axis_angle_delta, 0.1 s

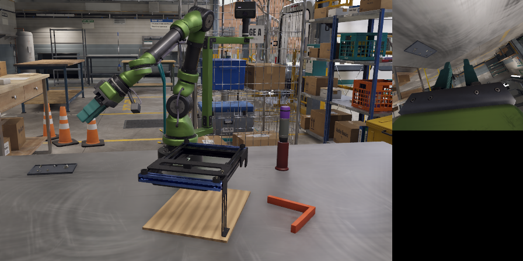R -51 -378 222, -52 -54 -65, 51 -82 27, 30. Camera 859 -1052 431, -58 78 -22, 80 60 0

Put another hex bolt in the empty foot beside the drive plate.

position: -2.1 0.1 -0.9; rotation: -0.26 -0.69 -0.68 8.9
